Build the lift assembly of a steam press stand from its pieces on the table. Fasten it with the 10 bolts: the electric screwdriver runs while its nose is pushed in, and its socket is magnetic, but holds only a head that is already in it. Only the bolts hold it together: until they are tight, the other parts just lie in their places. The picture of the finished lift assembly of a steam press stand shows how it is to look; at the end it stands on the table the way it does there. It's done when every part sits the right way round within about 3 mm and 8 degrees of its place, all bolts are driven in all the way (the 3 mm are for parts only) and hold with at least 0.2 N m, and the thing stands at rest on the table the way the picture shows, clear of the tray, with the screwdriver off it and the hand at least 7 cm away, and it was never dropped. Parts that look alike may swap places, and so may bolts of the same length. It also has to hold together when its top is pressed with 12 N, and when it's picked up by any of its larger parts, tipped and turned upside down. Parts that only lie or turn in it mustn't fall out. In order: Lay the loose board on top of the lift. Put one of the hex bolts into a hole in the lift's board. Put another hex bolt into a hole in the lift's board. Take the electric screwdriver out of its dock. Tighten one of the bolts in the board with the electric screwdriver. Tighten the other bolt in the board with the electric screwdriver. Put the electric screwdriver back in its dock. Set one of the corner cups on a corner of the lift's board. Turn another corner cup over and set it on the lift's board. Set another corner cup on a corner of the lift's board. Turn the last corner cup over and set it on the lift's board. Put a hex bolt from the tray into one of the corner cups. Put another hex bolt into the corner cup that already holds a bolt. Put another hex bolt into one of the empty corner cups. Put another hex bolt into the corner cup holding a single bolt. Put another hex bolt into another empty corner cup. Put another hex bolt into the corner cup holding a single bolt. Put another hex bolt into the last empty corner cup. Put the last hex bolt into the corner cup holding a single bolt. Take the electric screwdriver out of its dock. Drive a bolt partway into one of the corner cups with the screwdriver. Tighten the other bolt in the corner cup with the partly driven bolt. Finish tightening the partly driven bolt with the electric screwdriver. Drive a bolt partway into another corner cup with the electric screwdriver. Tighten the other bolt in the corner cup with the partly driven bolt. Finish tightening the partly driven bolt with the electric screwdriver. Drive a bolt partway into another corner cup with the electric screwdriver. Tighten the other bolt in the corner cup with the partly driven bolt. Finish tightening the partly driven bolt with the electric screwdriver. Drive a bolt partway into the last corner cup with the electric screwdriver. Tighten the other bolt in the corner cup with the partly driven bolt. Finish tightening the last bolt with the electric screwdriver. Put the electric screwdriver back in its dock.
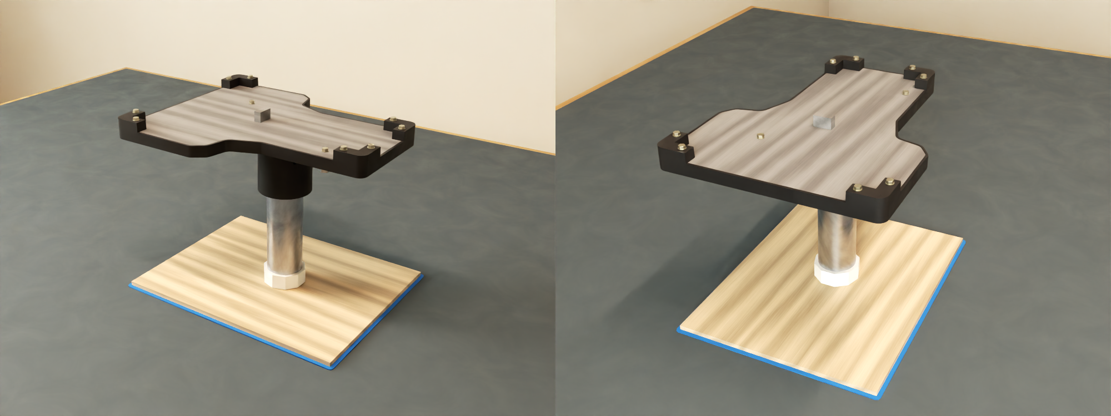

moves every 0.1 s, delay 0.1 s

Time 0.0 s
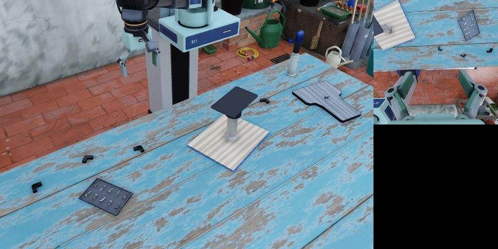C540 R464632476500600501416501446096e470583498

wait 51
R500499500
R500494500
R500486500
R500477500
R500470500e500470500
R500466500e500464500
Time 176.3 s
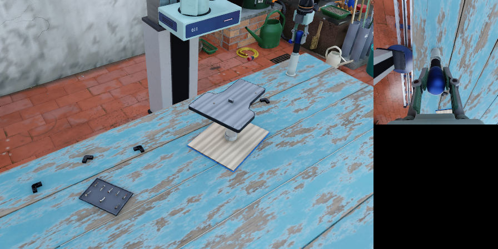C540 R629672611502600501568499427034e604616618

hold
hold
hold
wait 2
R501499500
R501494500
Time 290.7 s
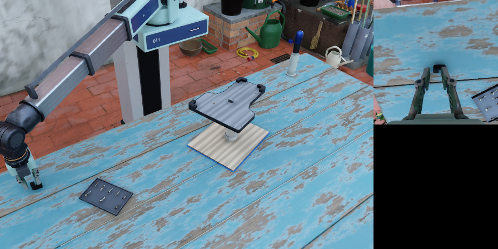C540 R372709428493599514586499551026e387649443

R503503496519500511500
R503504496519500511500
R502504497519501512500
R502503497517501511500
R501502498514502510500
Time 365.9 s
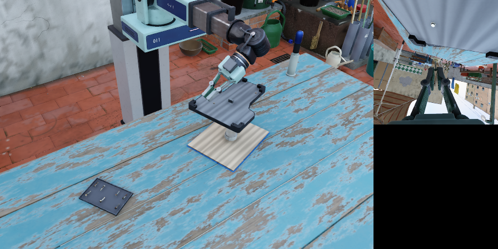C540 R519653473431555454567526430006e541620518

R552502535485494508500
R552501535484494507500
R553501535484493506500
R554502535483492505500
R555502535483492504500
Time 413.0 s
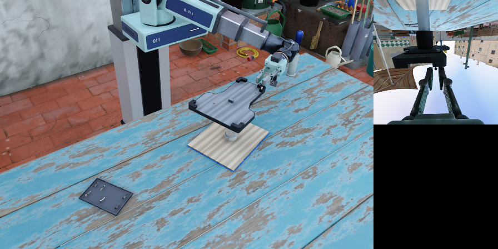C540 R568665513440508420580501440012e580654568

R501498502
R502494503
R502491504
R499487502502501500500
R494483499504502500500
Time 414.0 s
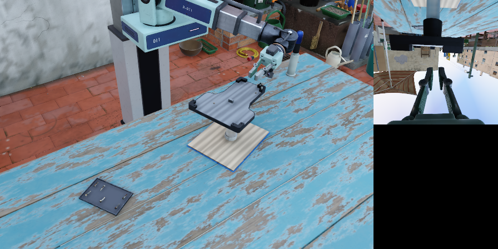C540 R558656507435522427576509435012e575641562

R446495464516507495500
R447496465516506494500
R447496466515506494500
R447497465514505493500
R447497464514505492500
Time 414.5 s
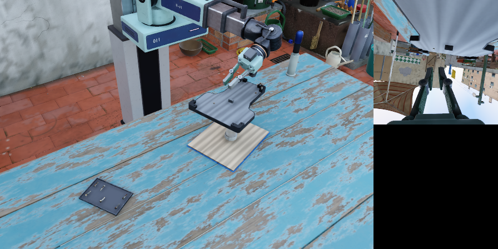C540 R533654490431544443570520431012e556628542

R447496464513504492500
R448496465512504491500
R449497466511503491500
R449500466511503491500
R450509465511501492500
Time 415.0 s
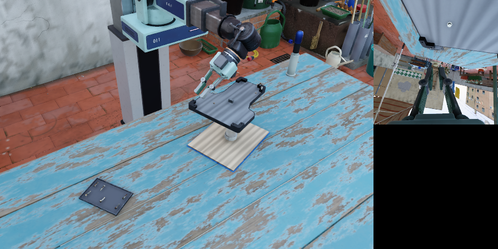C540 R508652474436564458569524431012e534618521

R452519465511501492500
R454527465512500491500
R456531466512499491500
R456532468511499491500
R455532470511498491500
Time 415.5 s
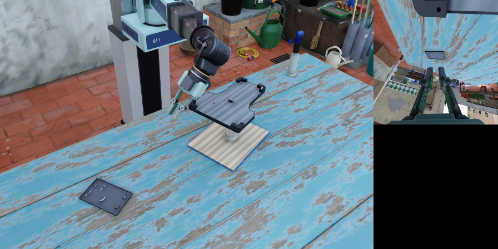C540 R486663458446579472572527436012e511618499

R455531471510498490500
R457532471509498489500
R458534471508498489500
R456536469507498488500
R454536469506498488500
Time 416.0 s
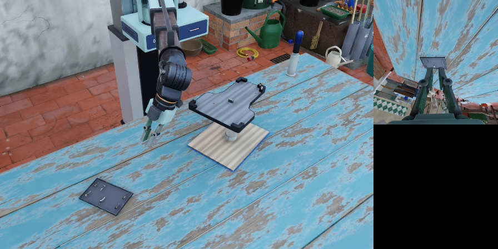C540 R466678444460590484578524442012e488625480

R454534470504497488500
R456533471503497488500
R457534472502497488500
R459533471502497488500
R462530471501497489500
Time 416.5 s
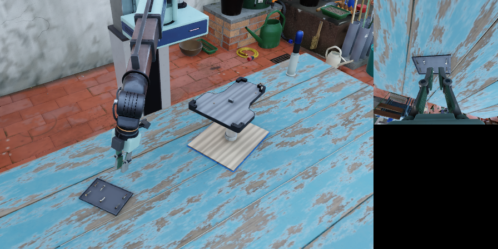C540 R445695430479597489584512447012e461636463

R468525476500498491500
R475519482499498493500
R484512490
R491507494499499498500
R497503497500500499500
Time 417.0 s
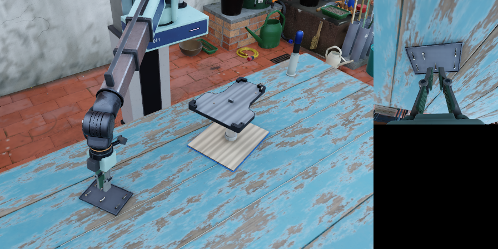C540 R433704422492599488586501450012e442644453

hold
hold
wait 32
R499502498
R497506495
R495510491500499500500
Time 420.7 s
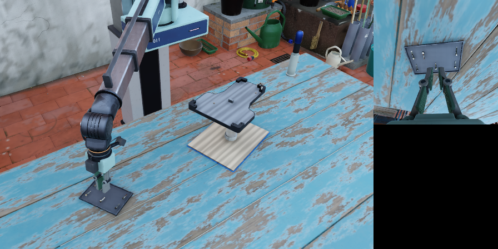C540 R432705421492599488586501450012e441645452

R493513487
R492515485
R493515487500499500500
R495514492
R498511496
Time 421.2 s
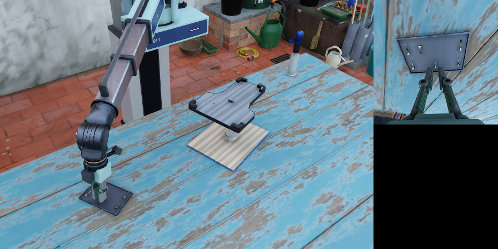C540 R430711415492599488587501451012e438650447

R499509499
R500507500
R500505501
hold
hold
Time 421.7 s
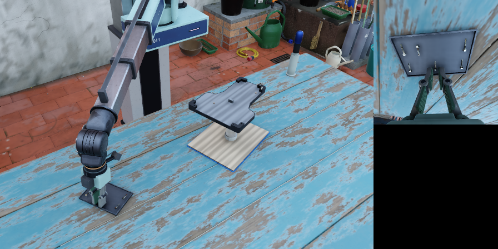C540 R429715415492599488587501451012e438654446

hold
hold
R500501500500500500500
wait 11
R500501500500500500494
R500501500500500500494
R500501500500500500494
R500501500500500500494
hold
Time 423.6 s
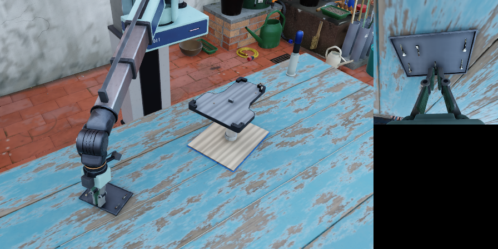C540 R429715415492599488587501451006e438654446

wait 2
R500500500
R501496500
R502490501
R503484502
R504481503
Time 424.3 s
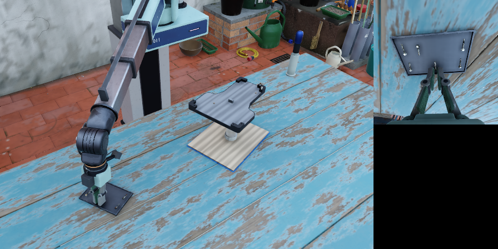C540 R429713415492599488587501451006e438653446

R505483504
R504489503
R502494502
hold
hold
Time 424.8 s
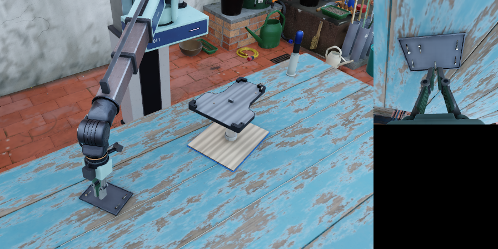C540 R431707416492599488587501451006e439647448

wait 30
R501499500
R502498501
R506495505501501502500
R511490510501501504500
R519482518501502507500
R526475525500503510500
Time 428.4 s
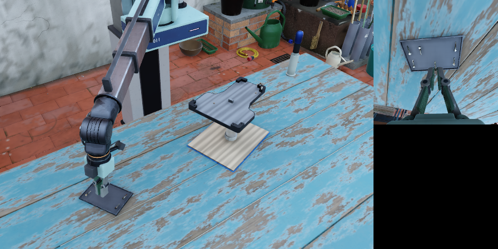C540 R433705418490599488587503450006e442645449

R532469531499505512500
R536465532499505513500
R537462534498505514500
R537461535497505514500
R537461536495505514500
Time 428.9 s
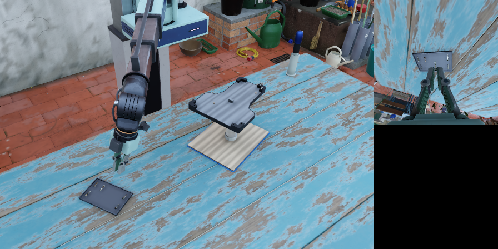C540 R447691431472595488581518445006e464634463

R538461535494504513500
R538463535493504513500
R538464535492504513500
R538465536490504512500
R538465537489503512500
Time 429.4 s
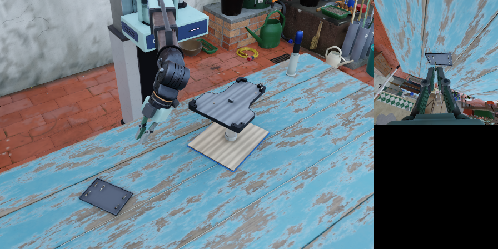C540 R465673447451585482572528437006e489624482

R539465537488503512500
R540466535487503511500
R541469534487502510500
R542475535487501510500
R542483538487500511500
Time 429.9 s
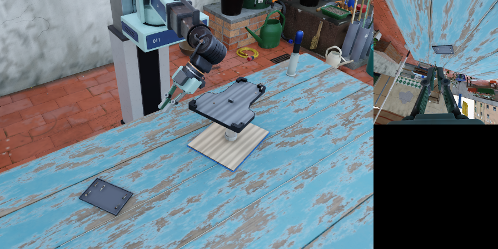C540 R483656464436570469564527428006e511617505

R544490540487499511500
R545496542487498511500
R547500543487496510500
R547503543487495510500
R547505543486494510500
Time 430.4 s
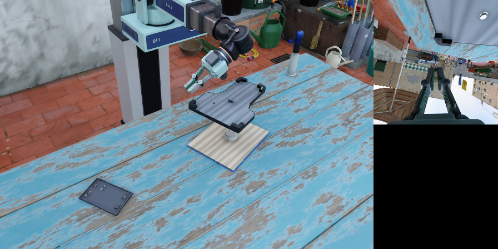C540 R504652483426550455562522424006e532623529

R546505542485493509500
R546505540484492509500
R546504539483491508500
R545505539483490507500
R545504540483490505500
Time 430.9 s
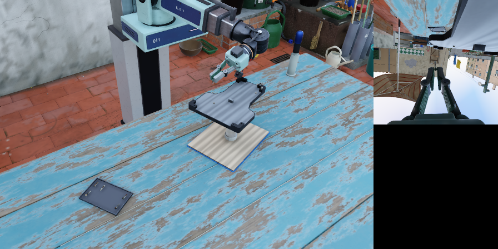C540 R526653502427525437568513427006e548636554

R544503539483490505500
R540504534484490503500
R533507528487491502500
R523511519491494501500
R515513511494496501500
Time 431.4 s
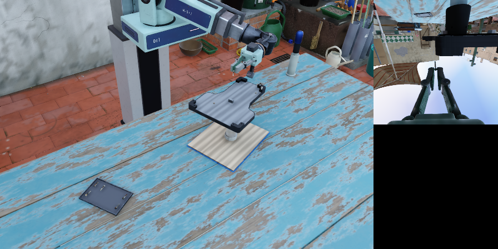C540 R545655519438501422578500438006e559648574

R508513505
R503511502
R501507501
hold
hold
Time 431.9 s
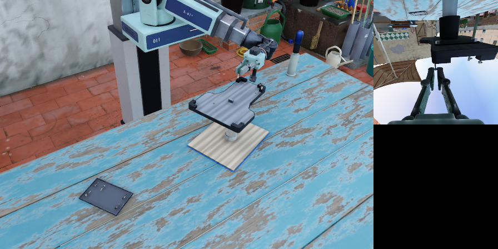C540 R549660522440496420580497440006e561655578

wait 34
R501501500
R501502500
R501502500
R501502500
R501502500
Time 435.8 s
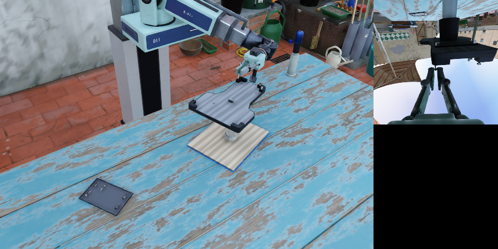C540 R549661522440497420580498440006e562655578

R500503501
hold
R500502501
R500502500
R500502499
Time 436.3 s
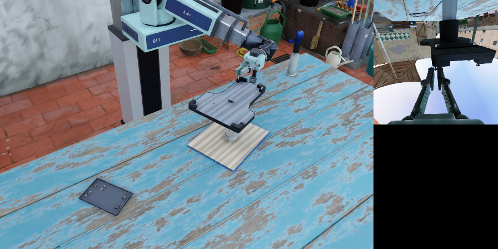C540 R550662522440497420580498440006e562656578

R500502499
hold
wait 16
R500501500
hold
R500502501
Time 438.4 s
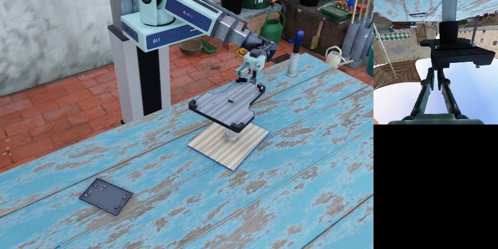C540 R550663522440497420580498440006e562657578

R500502501
R500503501
R500503501
R500503500
hold
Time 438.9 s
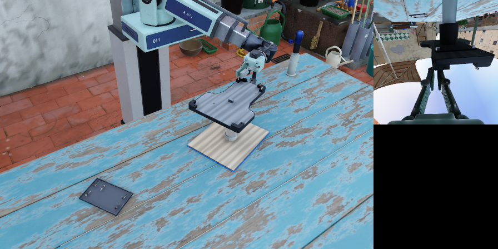C540 R550664523440497420580498440006e562658578

R500502499
hold
R500502500
hold
hold
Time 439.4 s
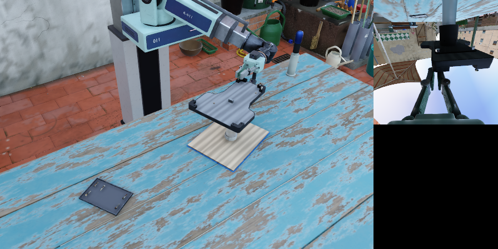C540 R550665522440497420580498440006e562658578

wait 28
R500500500500500500506
hold
hold
hold
hold
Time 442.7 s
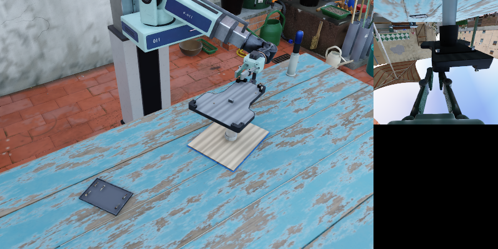C540 R550665523440497420580498440013e562658578

hold
R500499500
R501498501
R501497502
R502495503
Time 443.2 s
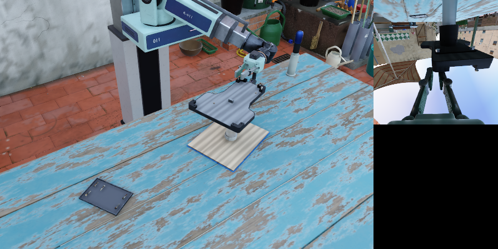C540 R550665523440497420580498440012e562658578

R503492504
R502487503500501498500
R499484501500502497500
R491485495500504493500
R484487488500506490500
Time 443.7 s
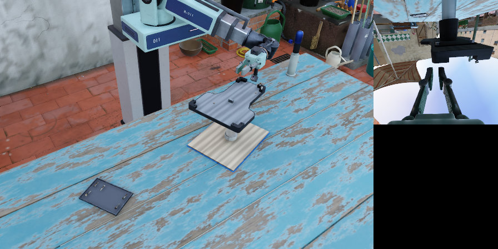C540 R550660524439498420580496439012e563654579

R476491482500509486500
R470495478500511484500
R466498476499512482500
R465499476498512482500
R466498476498512482500
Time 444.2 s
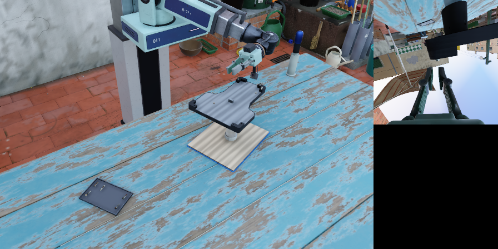C540 R539657516430512430568480429012e558644568

R468497475498513483500
R469497475497513483500
R470496475496514483500
R469496475496514483500
R469496474496514483500
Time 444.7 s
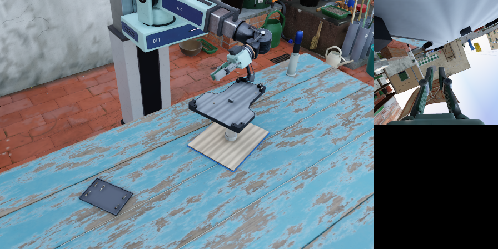C540 R524656505423530444543461419012e549635552

R469497476495514484500
R470497478495514484500
R470496478495514485500
R470496478495515485500
R470495477494515485500
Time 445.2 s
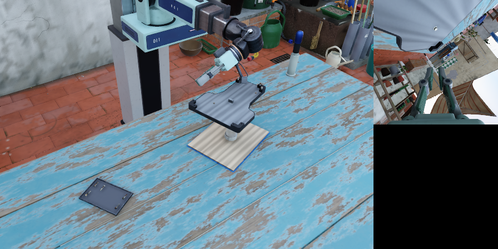C540 R510654494422547459512447416012e538626536

R469495476494515485500
R468496475493515486500
R468497475493515486500
R469500475494516486500
R469503476494516486500
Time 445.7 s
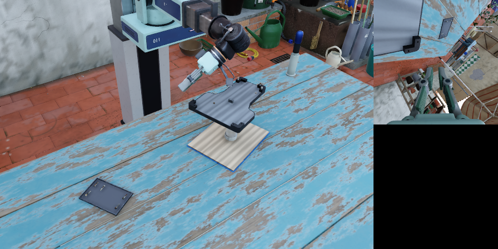C540 R496653482427562472479440423012e525618520

R469509476495517487500
R470514478496517487500
R470519477497517488500
R470523477497517488500
R470525476497518488500
